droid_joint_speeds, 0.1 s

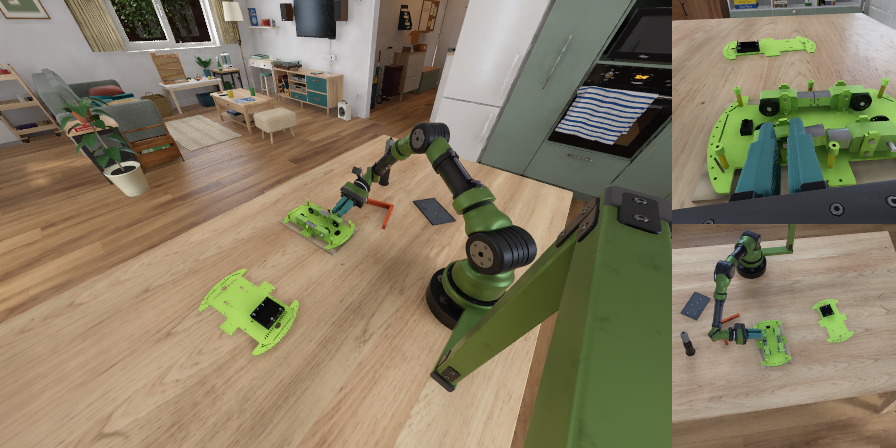R joints 31 64 7 77 17 112 -8, 448 -16 51, -3 96 -27, 99 7 14, 13. Camera 37 439 553, 50 -54 -67, -73 -68 0

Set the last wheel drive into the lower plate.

[0.02, 0.00, 0.00, 0.03, -0.01, -0.01, -0.03, 1.00]
